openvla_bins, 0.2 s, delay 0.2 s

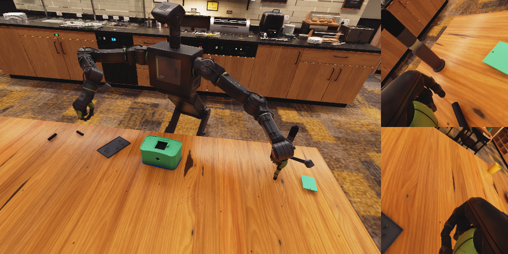R -512 -37 999, -5 80 59, -47 51 -72, 0, tips 15 43 106, 19 51 108, 6 44 69, -10 41 61, -22 40 55. L 413 199 938, -3 80 61, -55 49 -68, 41, tips 15 -8 125, 15 -85 125, 6 -44 74, -10 -40 66, -22 -39 59. Base. Camera 748, 5 -80 -59

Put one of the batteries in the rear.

128 128 128 128 128 128 0 128 128 128 128 128 128 128 128 128 128 128 128 128 128 128 128 137 134 127 127 128 108 128 128 128 128 128 128 128 128 128 128 128 128 128 128 128 128 128 128
